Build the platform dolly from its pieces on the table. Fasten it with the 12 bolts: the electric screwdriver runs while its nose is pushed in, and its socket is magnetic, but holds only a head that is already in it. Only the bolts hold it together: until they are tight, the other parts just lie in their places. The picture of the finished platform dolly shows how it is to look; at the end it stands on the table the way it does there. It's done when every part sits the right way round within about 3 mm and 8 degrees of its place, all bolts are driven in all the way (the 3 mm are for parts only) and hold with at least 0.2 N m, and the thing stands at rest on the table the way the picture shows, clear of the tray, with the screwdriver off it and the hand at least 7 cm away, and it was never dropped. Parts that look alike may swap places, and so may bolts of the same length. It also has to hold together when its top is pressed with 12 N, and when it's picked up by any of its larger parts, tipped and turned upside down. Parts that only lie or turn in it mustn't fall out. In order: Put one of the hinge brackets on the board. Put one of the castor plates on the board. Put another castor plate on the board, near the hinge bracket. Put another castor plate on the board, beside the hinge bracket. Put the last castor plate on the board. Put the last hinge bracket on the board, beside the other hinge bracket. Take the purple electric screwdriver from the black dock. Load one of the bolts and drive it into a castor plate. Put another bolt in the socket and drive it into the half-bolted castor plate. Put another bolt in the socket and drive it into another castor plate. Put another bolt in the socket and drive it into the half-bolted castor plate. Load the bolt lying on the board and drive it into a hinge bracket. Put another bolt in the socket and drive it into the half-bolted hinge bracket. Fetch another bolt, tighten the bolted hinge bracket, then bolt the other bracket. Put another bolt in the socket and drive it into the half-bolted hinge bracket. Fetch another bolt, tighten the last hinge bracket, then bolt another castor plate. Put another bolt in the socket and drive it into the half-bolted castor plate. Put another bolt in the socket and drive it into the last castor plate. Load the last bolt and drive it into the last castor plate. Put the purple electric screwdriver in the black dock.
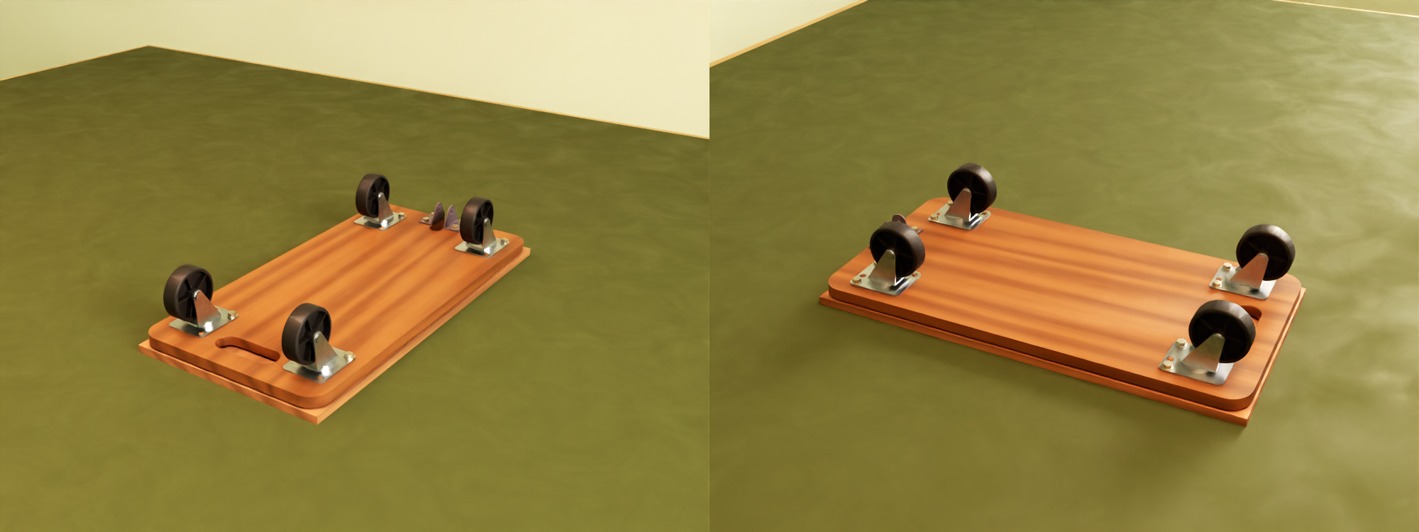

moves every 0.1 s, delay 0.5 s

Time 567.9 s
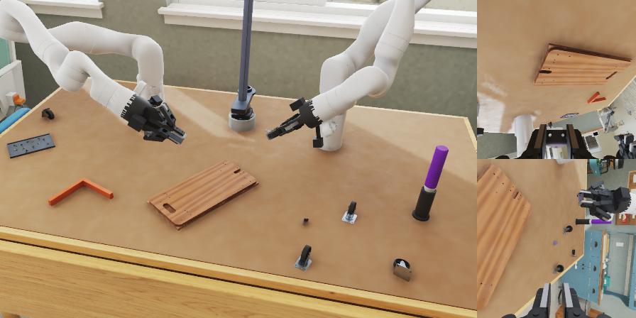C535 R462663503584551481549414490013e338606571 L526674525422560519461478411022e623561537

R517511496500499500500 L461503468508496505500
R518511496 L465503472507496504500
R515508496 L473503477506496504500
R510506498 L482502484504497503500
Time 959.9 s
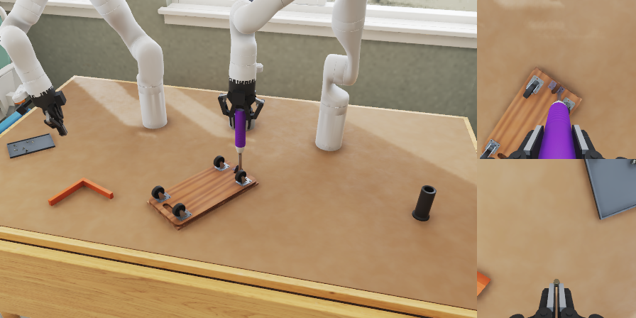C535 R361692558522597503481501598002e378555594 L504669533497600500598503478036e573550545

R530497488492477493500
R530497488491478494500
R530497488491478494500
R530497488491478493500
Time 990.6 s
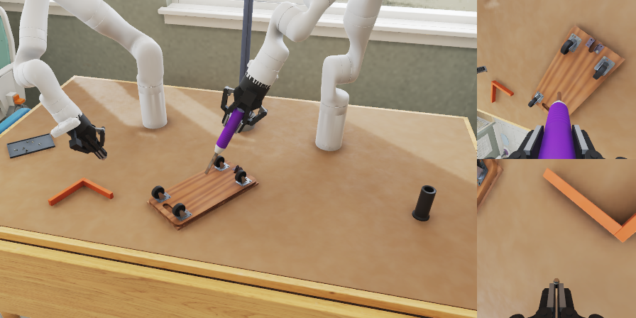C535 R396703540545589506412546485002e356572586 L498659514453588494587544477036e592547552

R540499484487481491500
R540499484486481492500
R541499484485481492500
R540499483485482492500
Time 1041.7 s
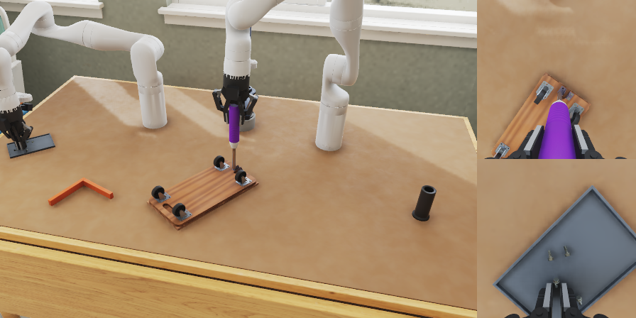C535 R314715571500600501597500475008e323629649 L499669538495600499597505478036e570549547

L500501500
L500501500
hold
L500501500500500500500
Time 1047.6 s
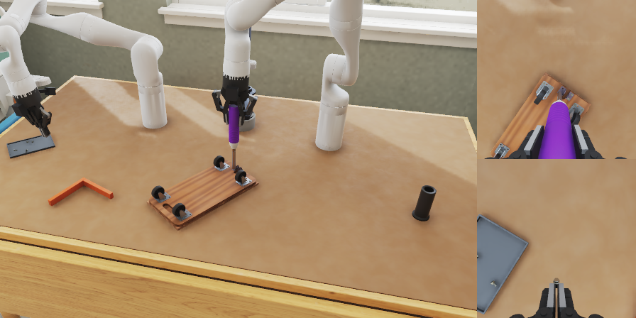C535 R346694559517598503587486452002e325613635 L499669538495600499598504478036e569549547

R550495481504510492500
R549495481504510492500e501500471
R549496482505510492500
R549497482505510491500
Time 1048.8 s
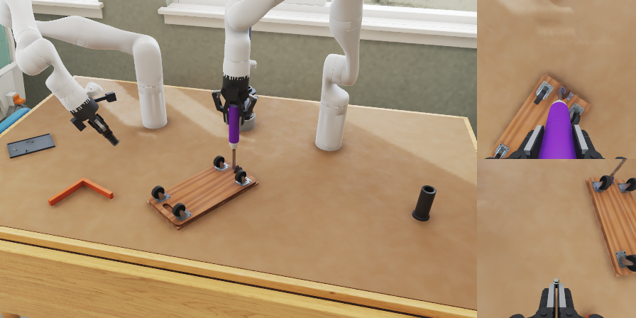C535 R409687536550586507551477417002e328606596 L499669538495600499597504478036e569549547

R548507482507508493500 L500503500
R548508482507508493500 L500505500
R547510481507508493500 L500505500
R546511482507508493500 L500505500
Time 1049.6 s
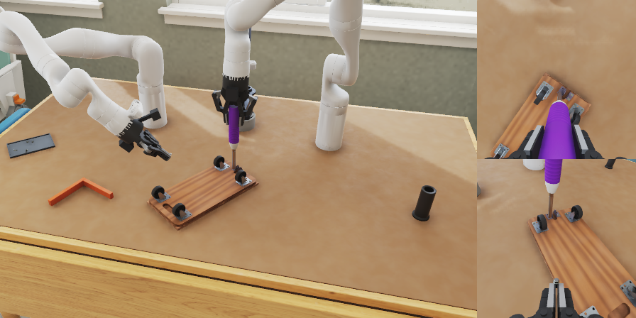C535 R450691520569572510524490404002e339614564 L499670538496600499598504478036e569549546

R514525496500501499500
R509523497
R505518497 L500504500
R503514499
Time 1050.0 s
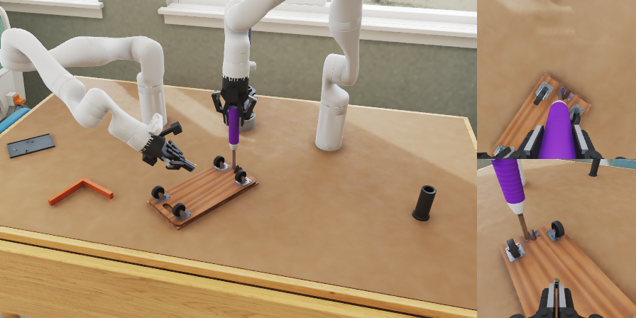C535 R468696514575565510515498401002e346622550 L499670538496600499598504478036e568550546

R502510500 L500503500
R500508501 L500500500
R500505500 L500498500
R499504500 L500498500
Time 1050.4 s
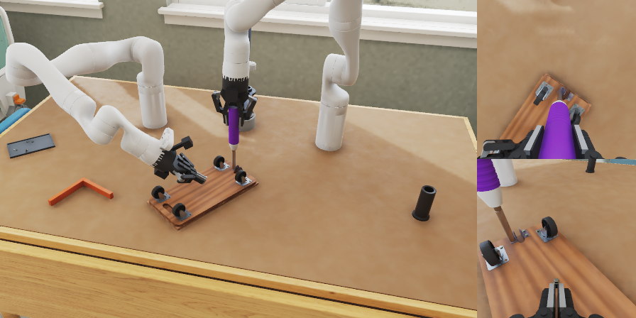C535 R475706512577563510513500401002e350629543 L499670538496600499598504478036e568550546

R500505500 L500499500
L500499500
hold
hold
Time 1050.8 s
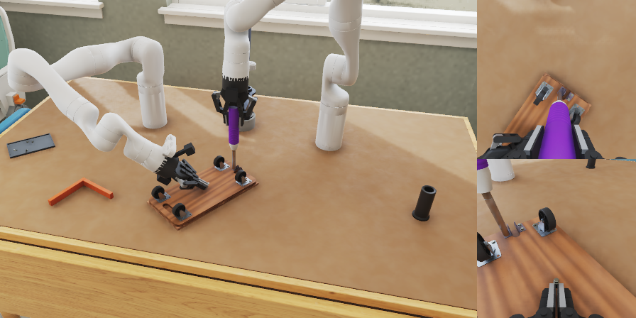C535 R476711512577563510513499401002e351632542 L499670538496600499598504478036e568550546

hold
hold
hold
hold
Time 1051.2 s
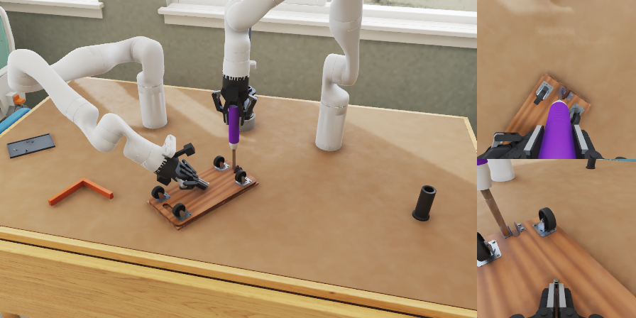C535 R476711512577563510513499401002e351633542 L499669538496600499598504478036e569549546

hold
L500497500
L500494500
L499489500
L499482499
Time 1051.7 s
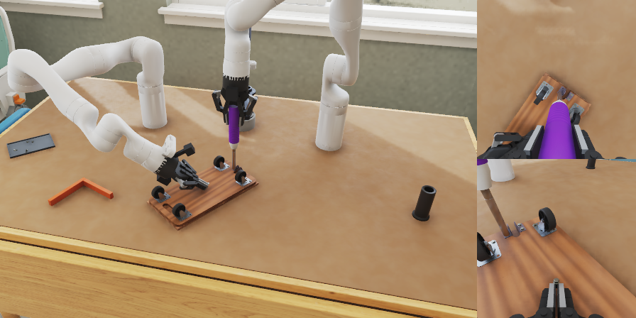C535 R476711512577563510513499401002e351633542 L499669538496600499598504478036e569549547

L500476498500500501500
R500504500 L500473494500500503500
R500501500 L500475488499500506500
R498497500 L500482480499500510500
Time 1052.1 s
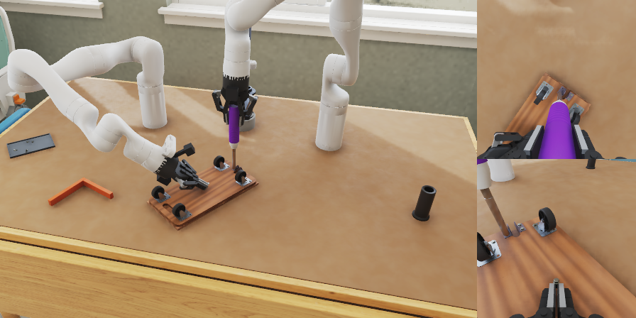C535 R476711512577563510513499401002e351633542 L499669538495600499597504478036e570549547

R496492499 L501491475499500514500
R494486499 L501497473499500515500
R493486499 L500500471498500516500
R492488499 L500502471498499516500
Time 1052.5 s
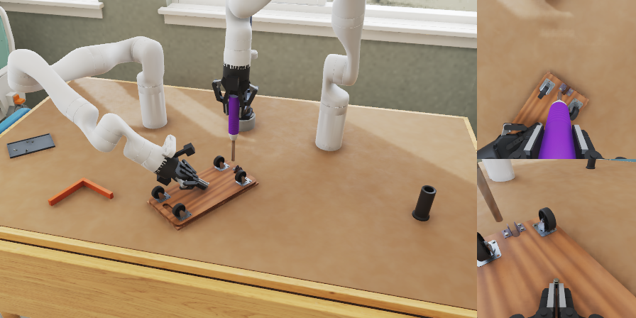C535 R476711512577563510513499401002e351633542 L499660537493600499597506478036e574547552

R492491499 L500503473498499514500
Re496501503 L499505477498500512500e518505484
R500501499 L498506484499500509500
R503504500 L498506492
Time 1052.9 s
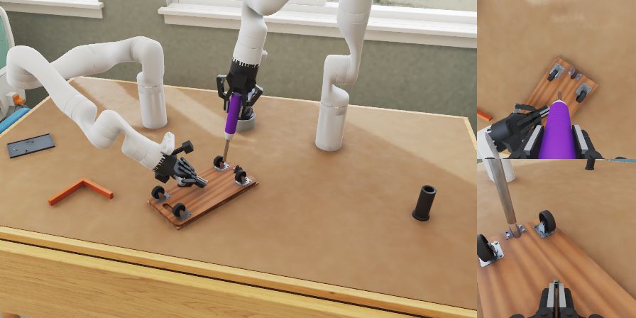C535 R474708512576564510513499401002e350630543 L499655528475597497595523477036e583545559

R504503500 L497503497500500502500
hold
hold
R500500500
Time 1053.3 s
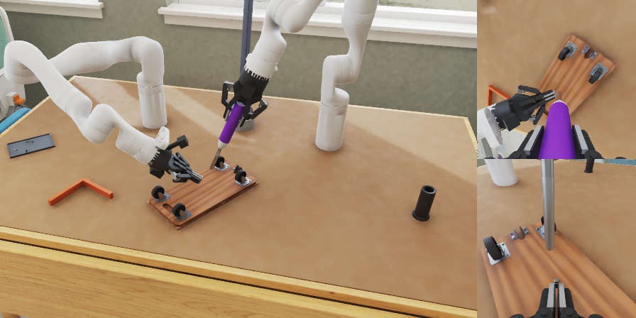C535 R471704511576564509513499401002e348628546 L499657516456590494588542477036e591546556

hold
hold
hold
hold
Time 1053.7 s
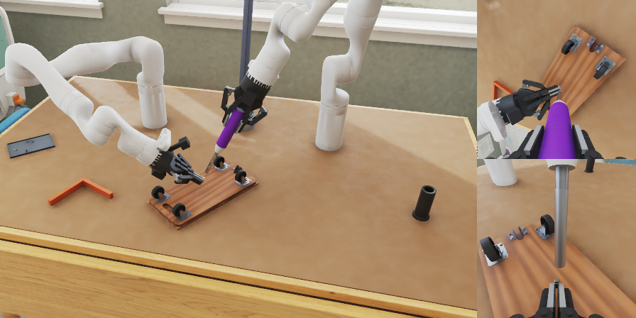C535 R473705511577564510513499401002e349629545 L498659514452588494586546477036e593547552

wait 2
L500500500
L499502500
L497505501
L496508502
L495510502
L497507501
L498504500
L498502500
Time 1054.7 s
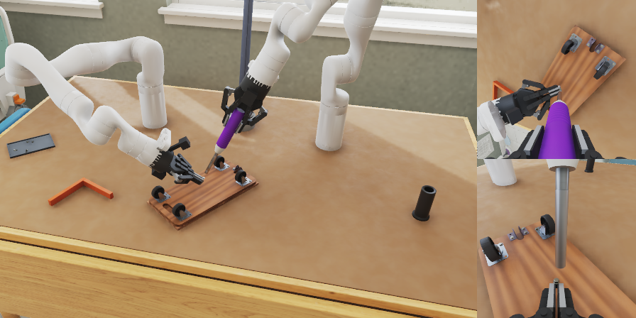C535 R473705511577564510513499401002e349629545 L498659514452588494586546477036e593547552

L498504500
R500499500 L498505500
L497507500
L496505500
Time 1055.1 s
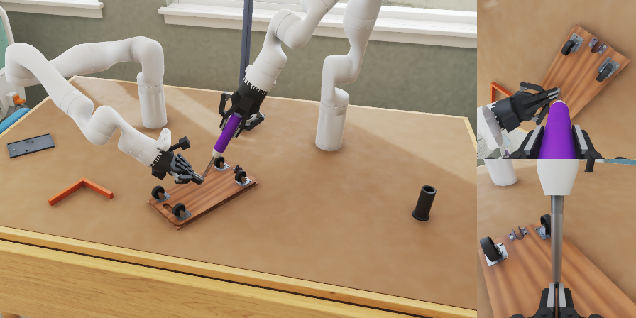C535 R473705511576564510513499401002e349629545 L496663515452588494586545477036e591548548

hold
L499499500499500500500
L501496500
L502496500
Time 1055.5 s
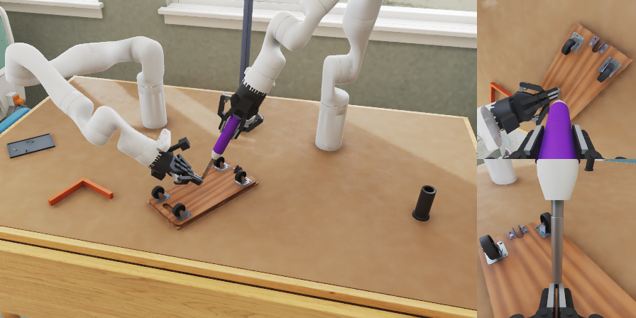C535 R472706511576564510513500401002e349629545 L496664515452587494586546477036e590548547

hold
hold
hold
hold
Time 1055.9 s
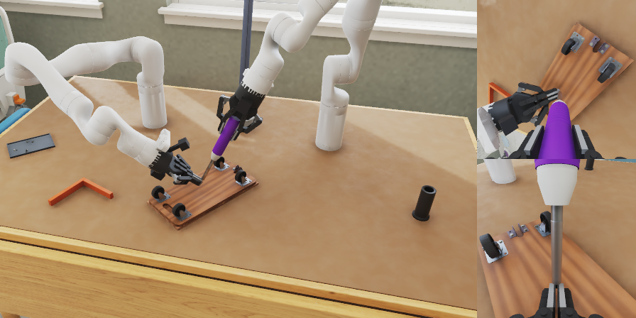C535 R472706511576564510513499401002e349629545 L495665515453588494586545477036e589548547

hold
hold
hold
hold
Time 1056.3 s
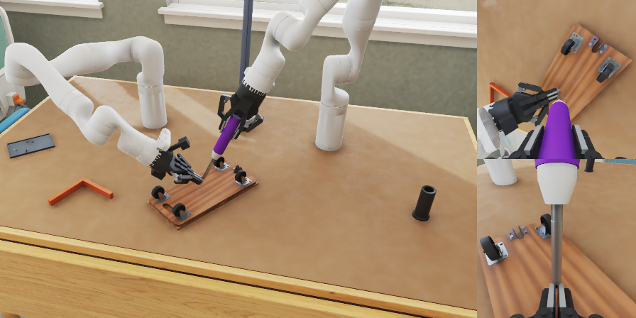C535 R472705511576564510513499401002e349629545 L496664515453588494586545477036e590548547

hold
R501500500500500500514
R501500500500500500506
L500498500
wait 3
R499500500
R497498499 L501497500
R493495499 L502495501
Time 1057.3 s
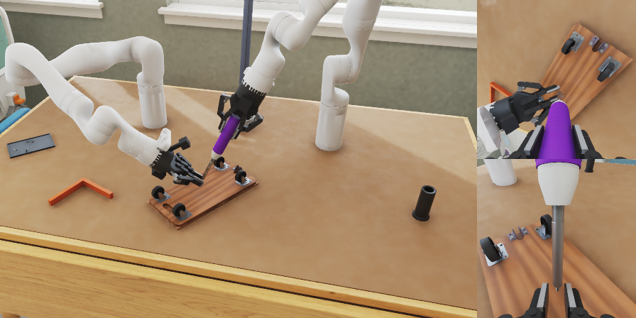C535 R473705511577564510513499401014e349629545 L496664515452588494586545477036e590548548

R486492499501501501500 L503492503500500499500
R479490502503503502497 L505491508501500496500
R470491506507507504500 L506489518501500491500
R463494511510509506500 L506488527501500487500
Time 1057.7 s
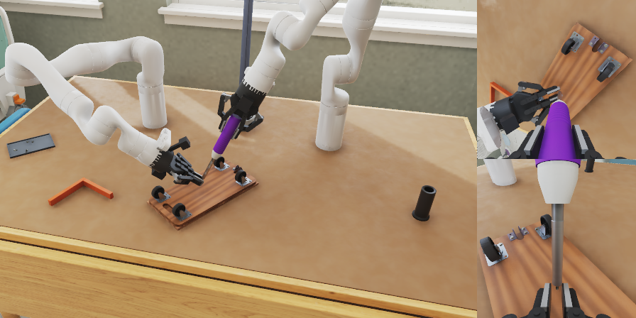C535 R472705511577564510513499401012e349629545 L496664515452588494586545477036e590548548

R460498514512512508500 L506487533502500484500
R459501515513513508500 L506488535502500483500
R457502516514515509500e491472528 L505491535502500483500
R453501516515517510500 L505495534501500483500
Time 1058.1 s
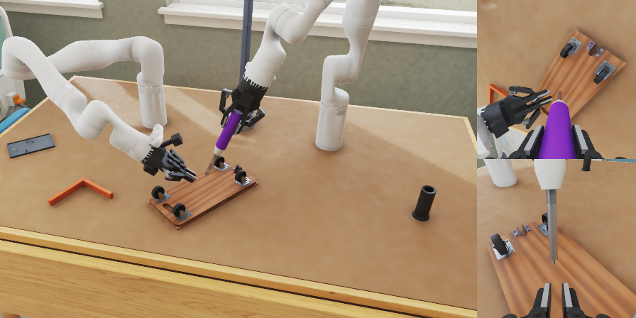C535 R465702512575565509510502400010e346626549 L498661517456590495588542477036e590547551

R451500518515517510500 L504504526501500487500
R450502519514518510500 L502514517501500492500
R451501519514519509500 L502521507501500496500
R451500519514519509500 L501522503
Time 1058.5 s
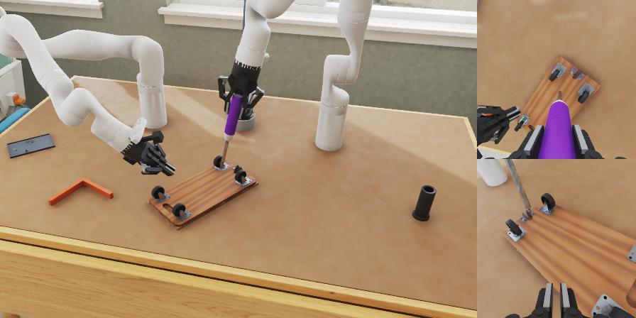C535 R448701518570571508490520403008e341614560 L500656531478597497595521478036e583545560

R451500518513519510500 L501517501
R451501518512519510500 L501511500
R451502518511520510500 L501505500
R450503518511520510500
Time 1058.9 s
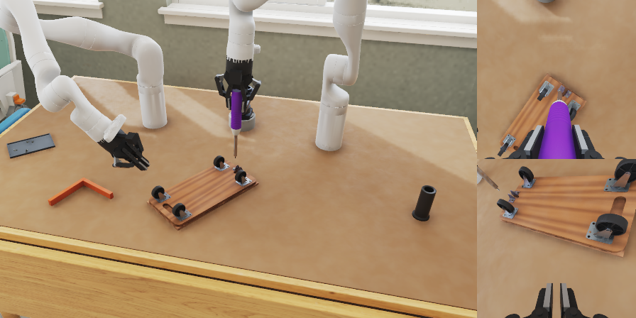C535 R427701525560579506461536415008e339600574 L501659541494600499598505478036e576546555

R451502518510521510500e510480521
R451501518510521510500 L500499500
R451500518509521509500
R451501518508522509500
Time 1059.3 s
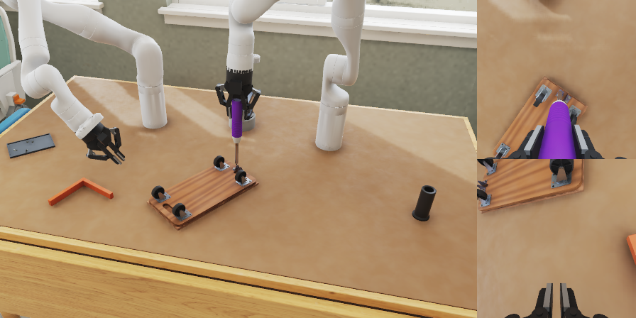C535 R406702533551586506434543438008e342588586 L501666541495600499597505478036e573547551

R450501519508522509500
R451501518507522510500
R450501518506523510500
R451501518506523509500
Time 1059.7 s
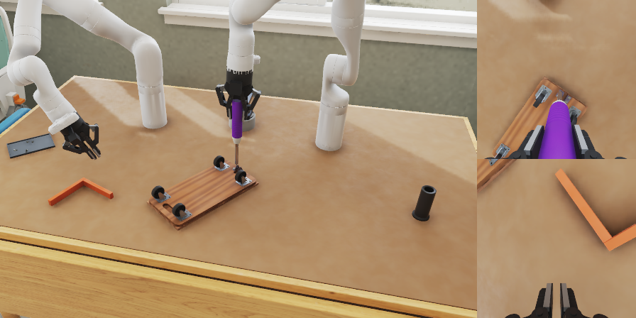C535 R386702541540591505414540469008e346579595 L501666541495600499597505478036e573547551

R451501519505523509500e506493508
R452501519504523509500
R451502520504523509500
R451501518503523509500
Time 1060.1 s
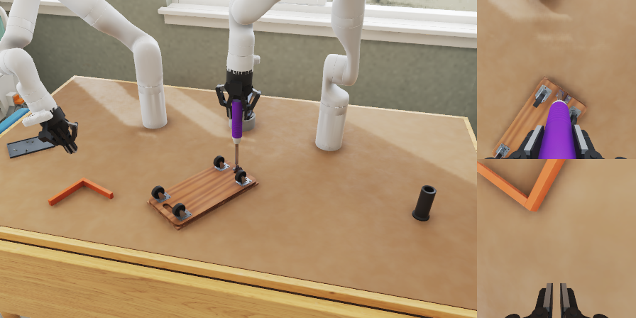C535 R365703549529596503404529503008e351572601 L501666541495600499597505478036e573547551

R451501517502523509500
R451501519502523509500
R454503518501522508500e497502503
R459507515500519507500
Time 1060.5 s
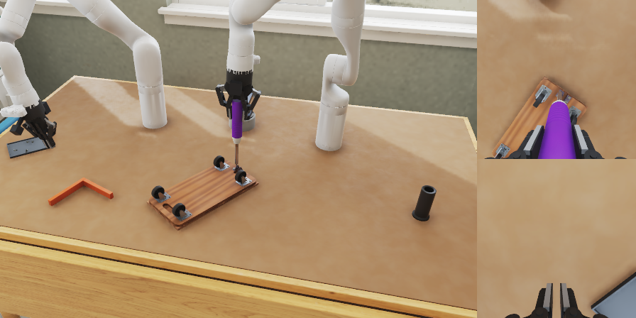C535 R341703559517599501410515542008e354569605 L501666541495600499597505478036e573547551

R470513511500514505500
R482516506500509504500
R492516502
R498512500500501501500
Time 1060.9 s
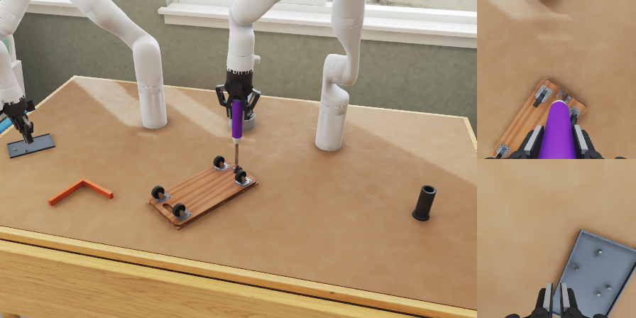C535 R323704566506600500426505567008e354568606 L501666541495600499597505478036e573547551

R501508500
hold
hold
hold
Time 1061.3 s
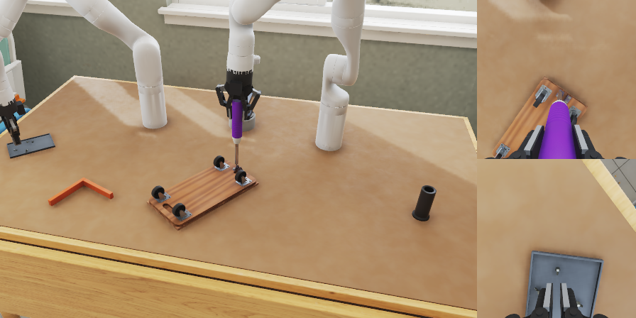C535 R311709570500600499440501580008e351571606 L502666541495600499597505478036e573547551

hold
hold
hold
hold
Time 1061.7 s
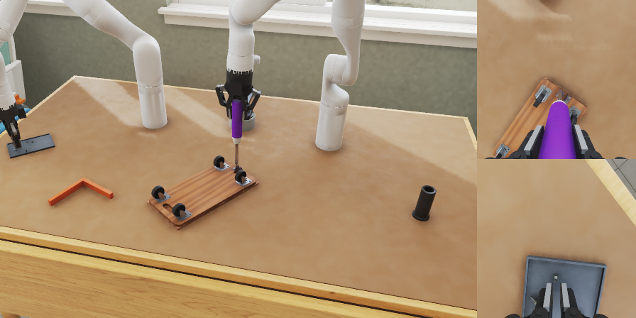C535 R311712570500600499440500580008e349573605 L501666541495600499597505478036e573547551

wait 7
R500502500500502500500 L500500499
R500504499500503500500 L501501499
R500507499 L501501499
R500507499500501500500 L501501500
R500506500 L501501500
R500504500 L501501500
L500501499
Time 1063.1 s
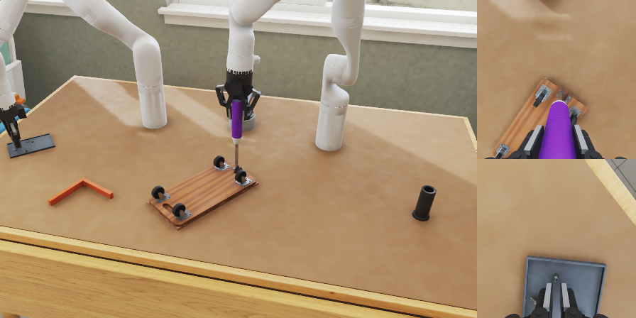C535 R311712570500600499441500581008e350573605 L501666541495600499597505478036e573547551

R500502500
L500501500
hold
L500500500
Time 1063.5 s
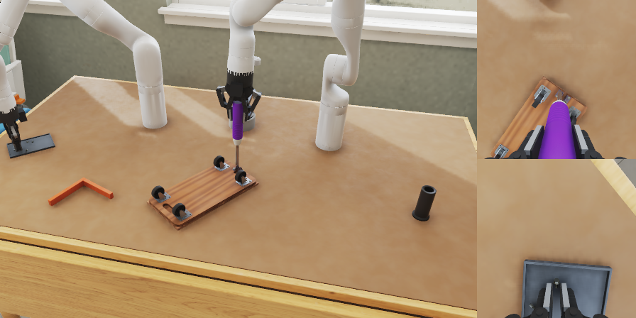C535 R311715569500600499443500582008e348574604 L502667541495600499597505478036e572548551

L499500500
hold
hold
hold
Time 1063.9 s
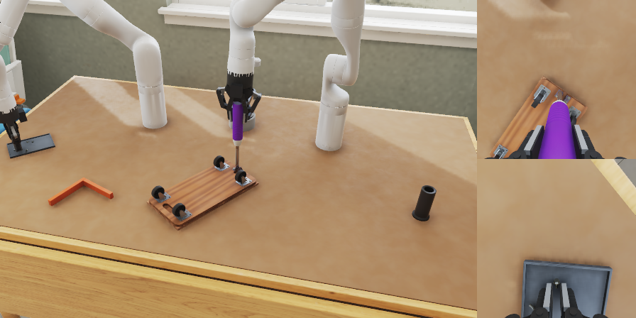C535 R311715569500600500443500582008e348574603 L502668541495600499597505478036e572548550

hold
hold
hold
hold
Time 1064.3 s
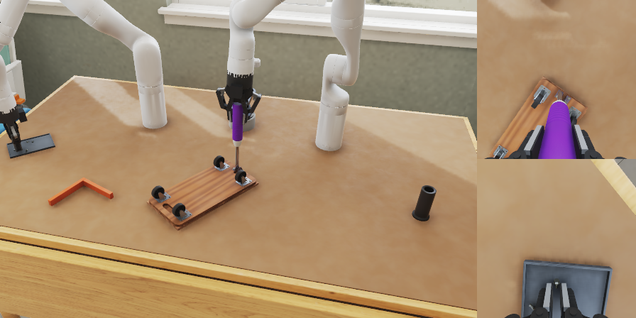C535 R311715569500600500443500582008e348574603 L502669541495600499597505478036e572548550

hold
hold
hold
R500502500500500500492
hold
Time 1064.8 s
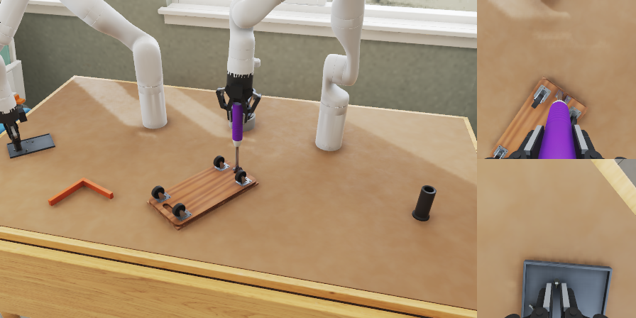C535 R311715569500600500443500582008e348574603 L502668541495600499597505478036e572548550

L501499500
hold
hold
hold
L499500499
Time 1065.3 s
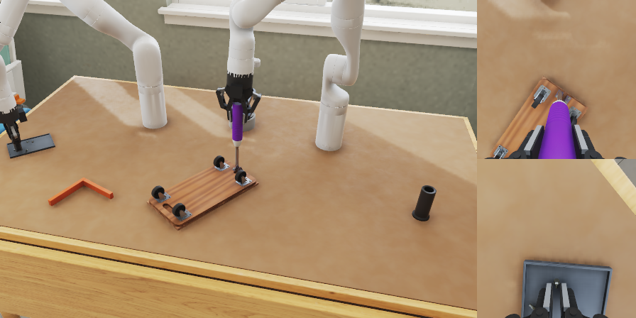C535 R311715569500600500443500582008e348574603 L502668541495600499597505478036e572548550

L500500499
L501500500
L501500501
L499500501
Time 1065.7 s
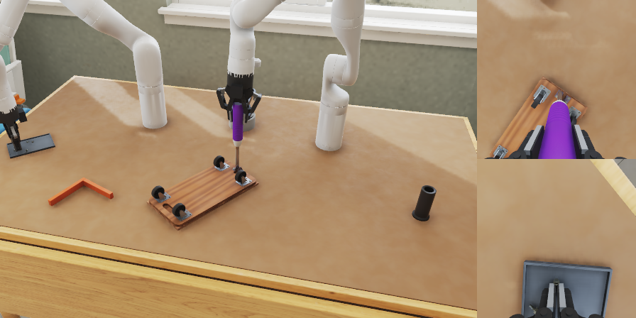C535 R311715569499600499442500582002e348574603 L502668541495600499597505478036e572548550

hold
hold
L500500500
L500501500
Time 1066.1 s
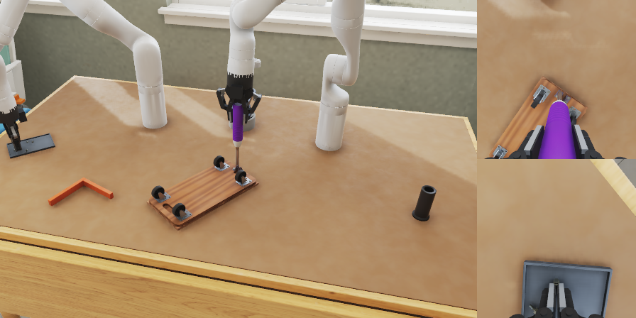C535 R311715569499600499442500582002e348574603 L502669540495600499597505478036e572548550

hold
hold
hold
hold
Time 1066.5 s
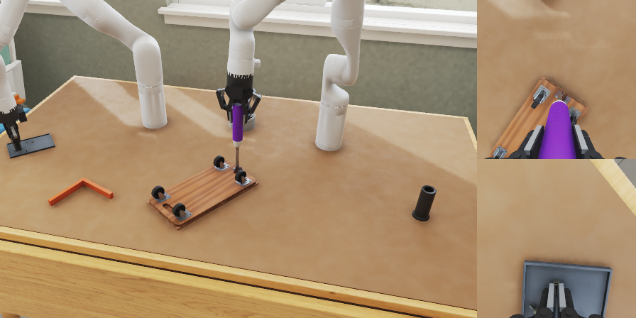C535 R311715569499600499442500582002e348574603 L502669541495600499597505478036e572548550

hold
hold
hold
hold
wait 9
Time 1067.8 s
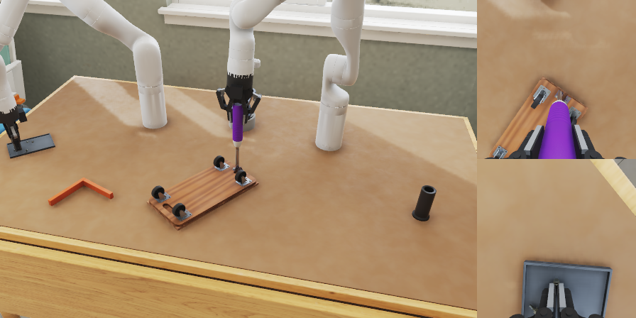C535 R311715569499600499442500582002e348574603 L502669541495600499597505478036e572548550

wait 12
R500500501
R500497501
R501490500
R503480498500499500500
R509474496500495499500
R519471493501490497500
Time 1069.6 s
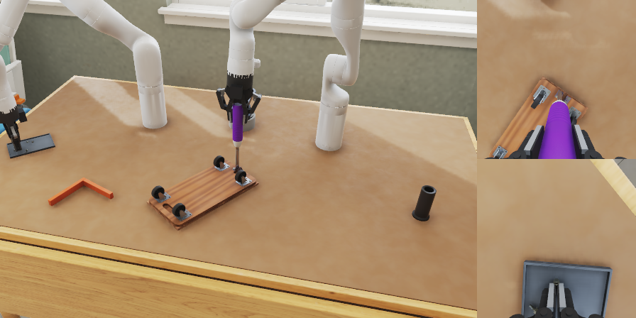C535 R311715569499600499442500582002e348574603 L502669541495600499597505478036e572548550

R529473489501486495500e513487507
R539478485500482493500
R545483485499479492500
R548485484499477491500
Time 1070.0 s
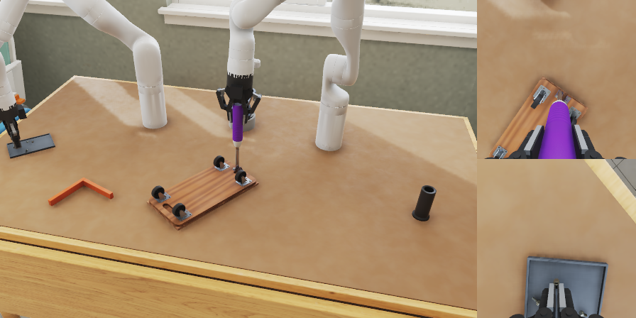C535 R312711569500600499442500582002e350572604 L502669541495600499597505478036e572548550

R549486483498477491500
R549489483497477491500
R549490483497477491500
R549490482496477491500 L500502500
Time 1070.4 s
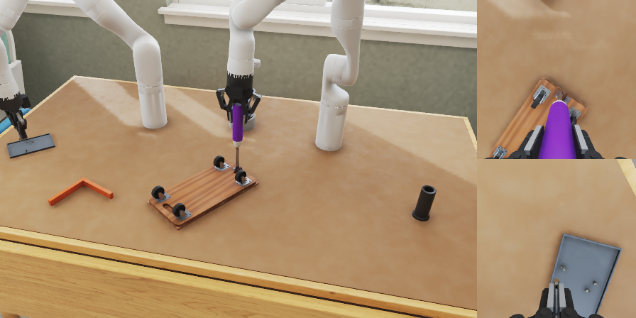C535 R323700565506600500427504569002e357566607 L502669541495600499597505478036e572548550

R550492482495477491500e496503499 L500503500
R548493483495477491500 L500505500
R548494483494477490500 L499505500
R549494482493478490500 L500505500
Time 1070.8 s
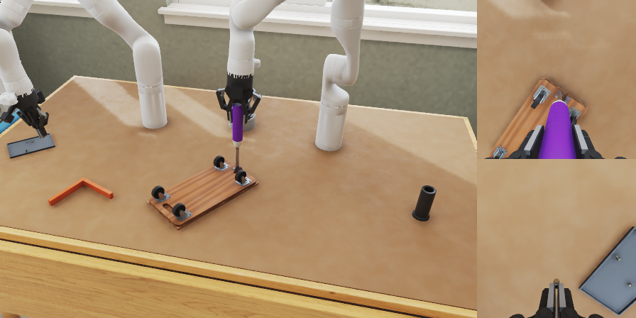C535 R344694558517599502410515540002e360563607 L502669541495600499597505478036e572548550

R550496483493478491500 L500504500
R550497483492478491500e487512489
R549497483491479491500 L500504500
R548498482491479490500
